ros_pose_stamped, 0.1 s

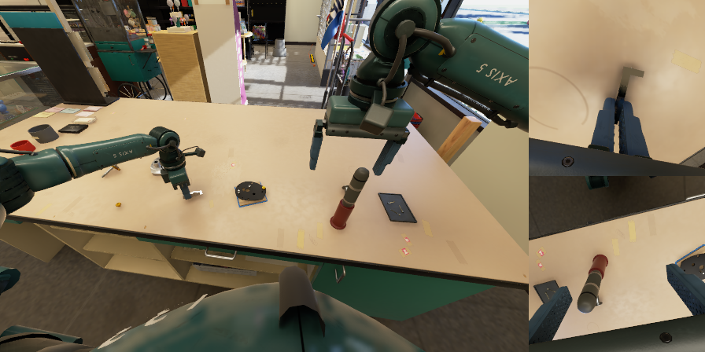R 403 -105 275, 0 0 -100, 0 100 0, 110. L 493 331 18, -8 -5 -100, -82 -56 9, 7. Base. Camera 111 11 506, 72 10 -69, 14 -99 0
right_pose: {position: {x: 0.4029, y: -0.1052, z: 0.2746}, orientation: {x: 0.001, y: -1.000, z: 0.001, w: 0.001}}
right_gripper: {position: 0.1100}
left_pose: {position: {x: 0.4930, y: 0.3314, z: 0.0177}, orientation: {x: 0.884, y: -0.465, z: -0.023, w: 0.039}}
left_gripper: {position: 0.0068}
base: {forward: 0.0000, left: 0.0000, turn_left: 0.000}

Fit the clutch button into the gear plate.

left_pose: {position: {x: 0.4930, y: 0.3314, z: 0.0208}, orientation: {x: 0.884, y: -0.465, z: -0.023, w: 0.039}}
left_gripper: {position: 0.0000}
